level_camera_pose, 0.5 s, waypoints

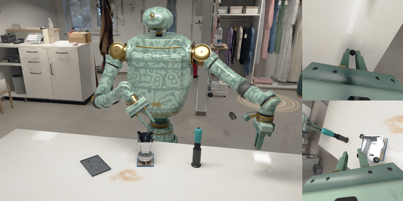R -11 550 1164, 61 66 -44, -79 47 -38, 30. L 468 589 1012, -8 100 1, 11 0 99, 18. Base. Camera 735, 0 35 94, 100 0 0
R497637541561566456421547462030 L617647503492600501511500599018 B500500500

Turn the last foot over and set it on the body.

R495631541567560457440579516030 L606620506460591509483483597016
